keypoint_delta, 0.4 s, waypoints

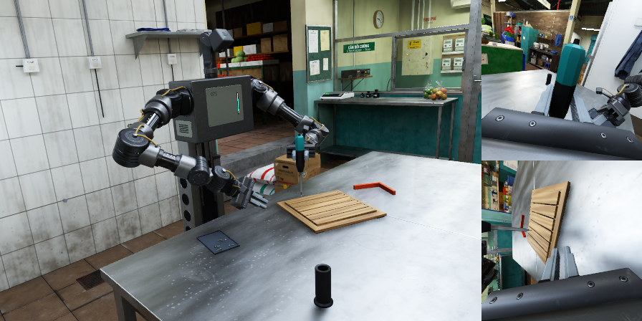R 50 500 1261, 77 59 22, -37 71 -60, 10. L 199 344 1311, -19 1 -98, -98 0 19, 32. Base. Camera 588, -2 25 97, 100 7 0

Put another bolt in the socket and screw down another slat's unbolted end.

R478485470478538479451541498 L509510467531500494469500506 B500500500
